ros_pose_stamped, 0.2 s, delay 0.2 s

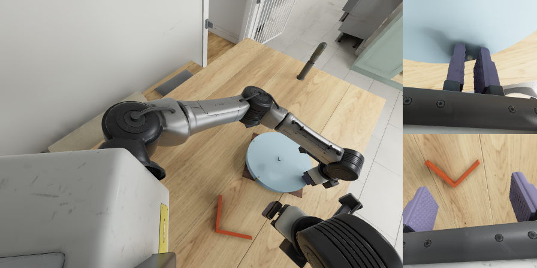R 362 38 274, 13 11 -98, 64 -77 0, 94. L 607 181 64, 0 0 -100, 97 26 0, 16. Base. Camera 165 66 685, 4 49 -87, 100 -8 0
right_pose: {position: {x: 0.3623, y: 0.0381, z: 0.2738}, orientation: {x: -0.936, y: -0.341, z: -0.083, w: 0.030}}
right_gripper: {position: 0.0940}
left_pose: {position: {x: 0.6066, y: 0.1812, z: 0.0644}, orientation: {x: -0.609, y: -0.793, z: 0.003, w: 0.000}}
left_gripper: {position: 0.0155}
base: {forward: 0.0000, left: 0.0000, turn_left: 0.000}

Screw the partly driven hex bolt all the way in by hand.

right_pose: {position: {x: 0.3622, y: 0.0381, z: 0.2738}, orientation: {x: -0.936, y: -0.341, z: -0.083, w: 0.031}}
left_pose: {position: {x: 0.6067, y: 0.1814, z: 0.0645}, orientation: {x: -0.611, y: -0.792, z: 0.002, w: 0.000}}
left_gripper: {position: 0.0000}
